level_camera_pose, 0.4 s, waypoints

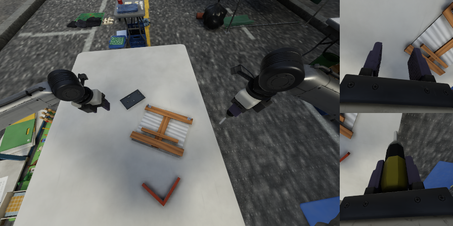R 250 356 206, 0 100 0, 87 0 50, 32. L -312 441 264, 3 99 14, 98 -6 17, 49. Base. Head 0 62. Camera 650, 0 88 47, 100 0 0
R562589302500600500587500550032 L422610316503599514598494517049 B500500500 E500500

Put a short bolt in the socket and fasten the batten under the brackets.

R563589302500600500587500550000 L428619336509600500592491539064 E499500
